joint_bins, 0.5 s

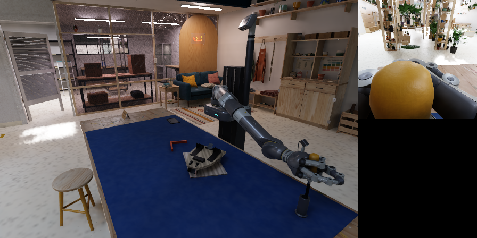R joints -51 82 46 49 130 31 -105, 359 958 239, 12 99 1, 99 -12 -2, 0, tips 0 -12 173, 30 -42 62, 0 4 175, -30 -41 63. Torso joints 735. Base. Camera 1134 1188 690, -47 -82 -33, -86 50 -2

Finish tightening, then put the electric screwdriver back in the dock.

122 148 124 110 111 132 140 0 128 128 128 128 128 128 128 128 128 128 128 128 128 128 128 128
